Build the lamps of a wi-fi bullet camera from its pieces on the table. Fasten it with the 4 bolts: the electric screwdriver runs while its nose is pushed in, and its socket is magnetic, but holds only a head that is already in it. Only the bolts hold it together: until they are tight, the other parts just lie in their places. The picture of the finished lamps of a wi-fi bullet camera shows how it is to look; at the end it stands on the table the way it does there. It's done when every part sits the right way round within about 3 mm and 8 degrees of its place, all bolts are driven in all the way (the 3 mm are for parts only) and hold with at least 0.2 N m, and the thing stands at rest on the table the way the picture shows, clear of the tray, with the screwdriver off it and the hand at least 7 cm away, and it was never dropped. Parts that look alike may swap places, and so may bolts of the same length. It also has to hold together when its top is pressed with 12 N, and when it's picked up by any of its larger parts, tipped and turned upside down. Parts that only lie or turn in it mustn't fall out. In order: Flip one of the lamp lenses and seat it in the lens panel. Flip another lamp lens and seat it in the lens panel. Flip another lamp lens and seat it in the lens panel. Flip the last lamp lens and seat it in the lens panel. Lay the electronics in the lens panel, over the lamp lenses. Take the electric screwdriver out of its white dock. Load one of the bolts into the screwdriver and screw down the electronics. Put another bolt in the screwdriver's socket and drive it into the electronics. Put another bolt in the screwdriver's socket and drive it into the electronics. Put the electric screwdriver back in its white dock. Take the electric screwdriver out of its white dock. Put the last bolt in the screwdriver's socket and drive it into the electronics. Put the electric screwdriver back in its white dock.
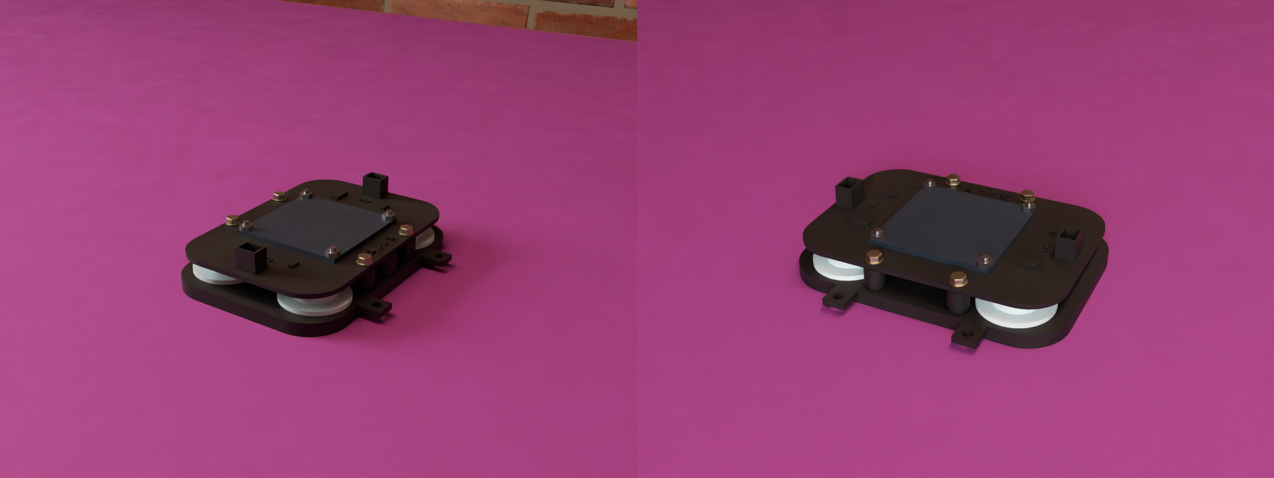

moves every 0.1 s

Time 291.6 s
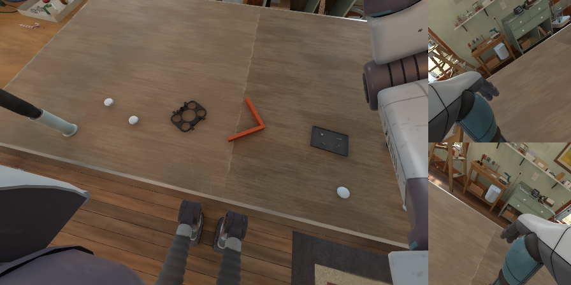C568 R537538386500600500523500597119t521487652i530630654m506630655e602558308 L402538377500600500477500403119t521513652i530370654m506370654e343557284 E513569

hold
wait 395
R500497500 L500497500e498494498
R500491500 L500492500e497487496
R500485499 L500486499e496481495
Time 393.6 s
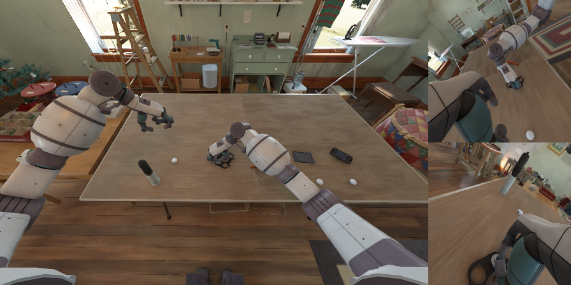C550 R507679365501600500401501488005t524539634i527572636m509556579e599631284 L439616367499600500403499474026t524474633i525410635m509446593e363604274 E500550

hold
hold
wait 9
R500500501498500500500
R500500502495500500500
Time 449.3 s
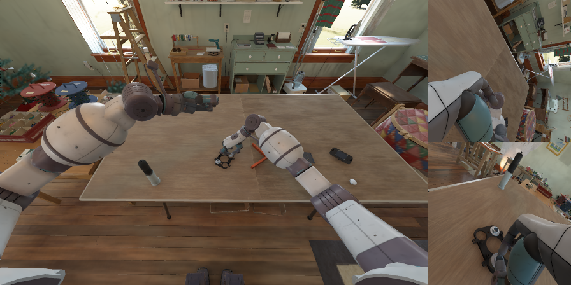C550 R527677375500600500401500488005t524539634i527571635m509556579e605626286 L506574360600499499499429429026t524474634i525410635m509446593e361594281 E500550

hold
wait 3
R500501501499500500500i501495497
R500502501497500500500
R499504501496500501500
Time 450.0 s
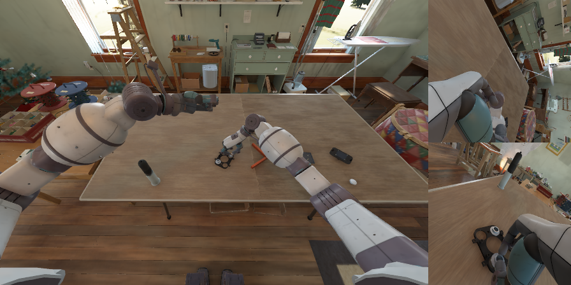C550 R527677376500600498401500488005t524539634i527572635m509556579e604626287 L506574360600499499499429429026t524474634i525410635m509446593e361594281 E500550

R499505501496500501500
R499505501
R500502501499500500500
R500501500t501507497
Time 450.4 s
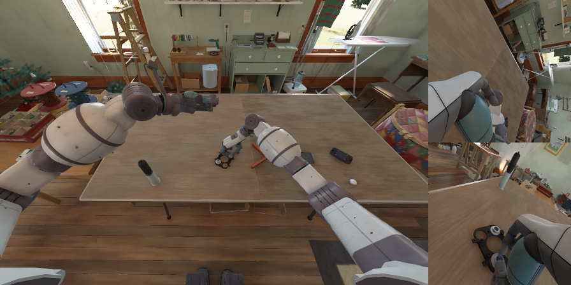C550 R526679376499600494401499488005t524539634i527572635m509556579e603626288 L506574360600499499499429429026t524474634i525410635m509446593e361594281 E500550

hold
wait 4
Ri501495498
hold
hold
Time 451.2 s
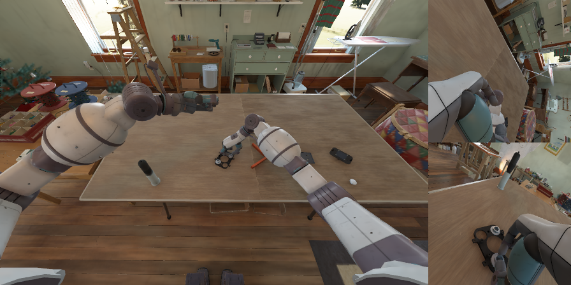C550 R526679376499600494401499488005t524539634i527572635m509556579e602626288 L506574360600499499499429429026t524474634i525410635m509446593e361594281 E500550

hold
Ri501494497
hold
R500501500500500498500
R500502499501500495500
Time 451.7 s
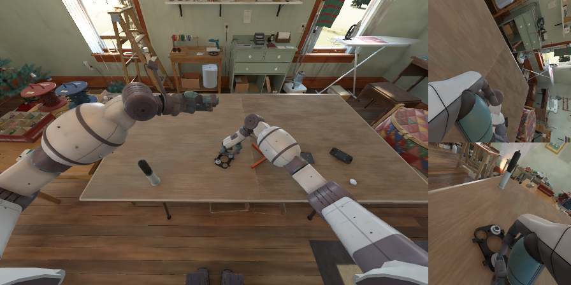C550 R526679376501600494401501488005t524539634i527572635m509556579e602626288 L506574360600499499499429429026t524474634i525410635m509446593e361594281 E500550

R500503499501500495500
R500503499500500497500
hold
Ri501495498
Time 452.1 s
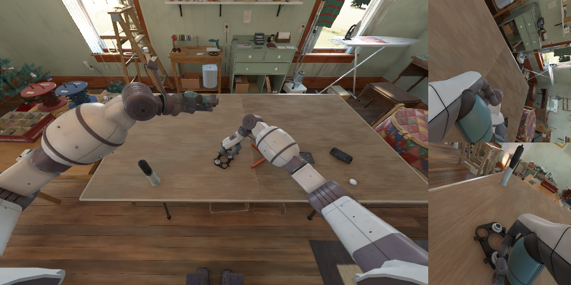C550 R527680375505600495401505488000t525544632i528566633m509556579e602626289 L506574360600499499499429429026t524474634i525410635m509446593e361594281 E500550

Rt500504499i500498500
hold
Rt500503499i500498500
Rt500504499
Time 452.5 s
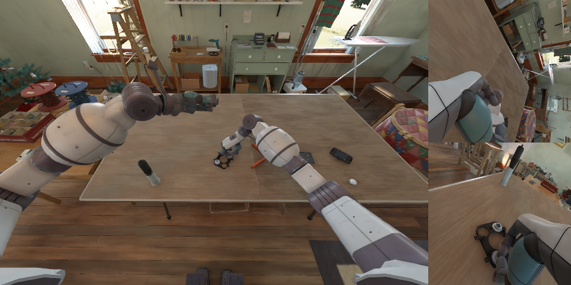C550 R527680375505600495401505488000t524546631i528565633m509556579e602626289 L506574360600499499499429429026t524474634i525410635m509446593e361594281 E500550

Rt500503500i500499501
Ri499502501
Rt500501500i500500501m500500501
Rt500499501i499505502m500498513
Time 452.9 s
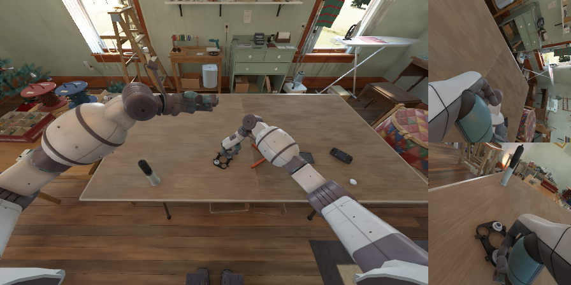C550 R527680375505600495401505488000t524547632i528565634m509556580e602626289 L506574360600499499499429429026t524474634i525410635m509446593e361594281 E500550

hold
Ri499505502m500497507
Rm500500503
Ri499504502
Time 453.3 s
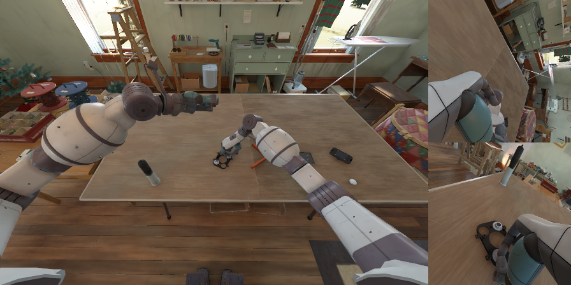C550 R527680375505600495401505488000t524546633i527568635m509553591e602626289 L506574360600499499499429429026t524474634i525410635m509446593e361594281 E500550

hold
Ri499504502m499501501
Ri499504502
Rm500501501
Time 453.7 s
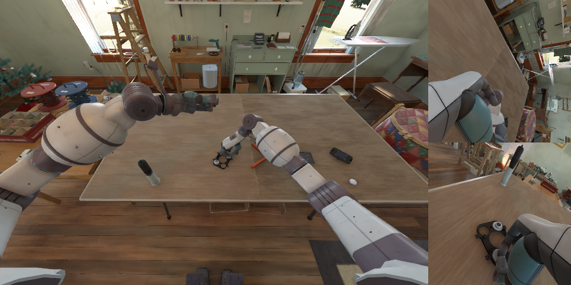C550 R527680375505600495401504488000t524546633i527569635m508554592e602626289 L506574360600499499499429429026t524474634i525410635m509446593e361594281 E500550

Ri499505502
hold
hold
R499502500
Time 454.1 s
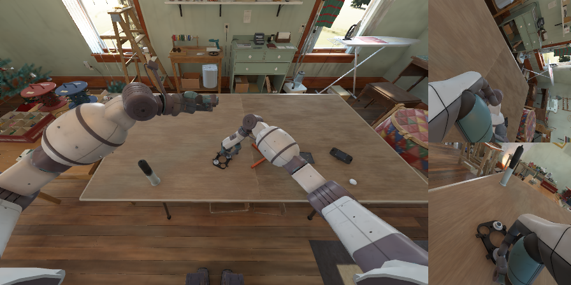C550 R527680376505600495401504488000t524546633i527571635m509555593e602626289 L506574360600499499499429429026t524474634i525410635m509446593e361594281 E500550

hold
hold
hold
hold
Ri499503502
hold
hold
hold
hold
hold
Ri499502503
hold
hold
hold
hold
hold
Ri499503501
hold
Ri499504501
hold
hold
hold
hold
hold
hold
hold
hold
hold
hold
hold
hold
Ri499503502
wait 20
Ri500502502
hold
hold
Ri499503502
hold
hold
hold
hold
hold
hold
hold
hold
hold
hold
hold
hold
hold
hold
Ri499503501
hold
hold
hold
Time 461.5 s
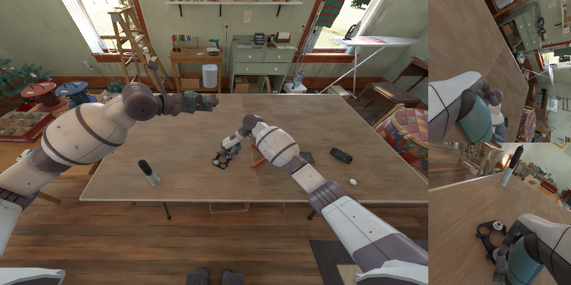C550 R527680376505600495401504488000t524546633i527570635m509555593e602626289 L506574360600499499499429429026t524474634i525410635m509446593e361594281 E500550

Ri499503502
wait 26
Rt500497501i499507502
Rt500497500
Ri499508502
Rt500499500
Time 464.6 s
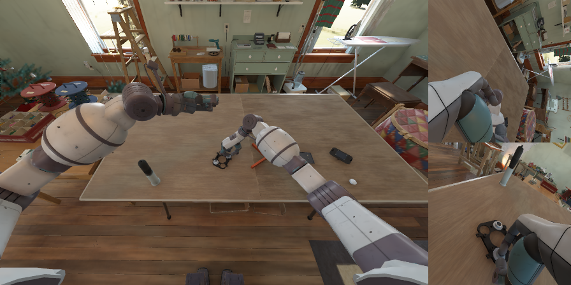C550 R527680376505600495401504488000t524543633i527573635m509555593e602626289 L506574360600499499499429429026t524474634i525410635m509446593e361594281 E500550

Ri499506502
hold
R499501500
R499500500
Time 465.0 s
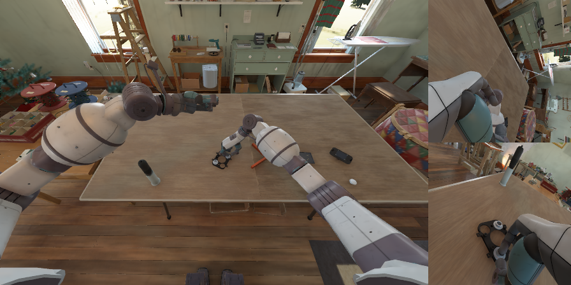C550 R527679376505600495401504488002t524543633i527575635m509555593e602626289 L506574360600499499499429429026t524474634i525410635m509446593e361594281 E500550

R499499500i499504502
R499498500i499502501
hold
R500499500i500499500
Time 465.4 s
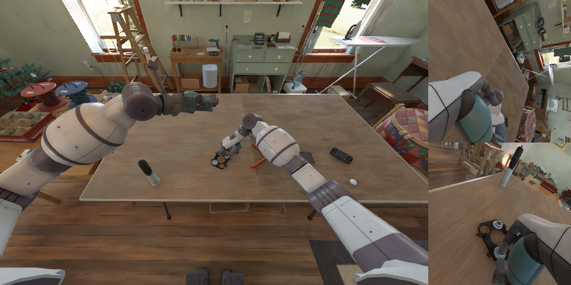C550 R526679375505600495401505488003t524543633i526578637m509555593e602626289 L506574360600499499499429429026t524474634i525410635m509446593e361594281 E500550

Rt500495500i500501499
Rt500492500i500504499
Rt500490501i499506499
Rt500494500
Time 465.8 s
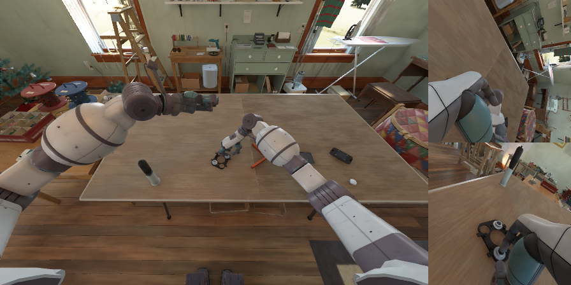C550 R526679375505600495401505488012t524536634i526581636m509555593e602625289 L506574360600499499499429429026t524474634i525410635m509446593e361594281 E500550

hold
hold
hold
R500499500
R499496500
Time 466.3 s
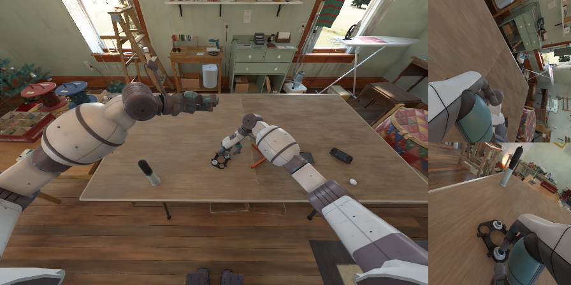C550 R526678375505600495401505488016t524533633i525584636m509555593e602625289 L506574360600499499499429429026t524474634i525410635m509446593e361594281 E500550

R499490500
R499484500
R500480500
R500480499
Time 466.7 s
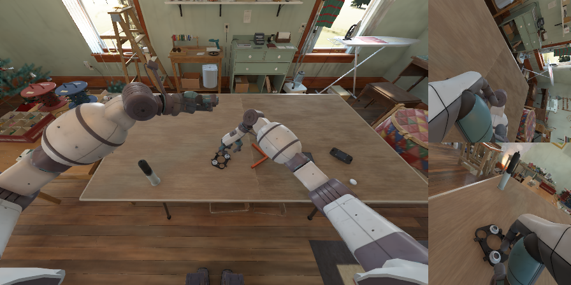C550 R526671376505600495401505488016t524533633i525584636m509555593e604624290 L506574360600499499499429429026t524474634i525410635m509446593e361594281 E500550

R500483499
R500488500
R500493500
hold
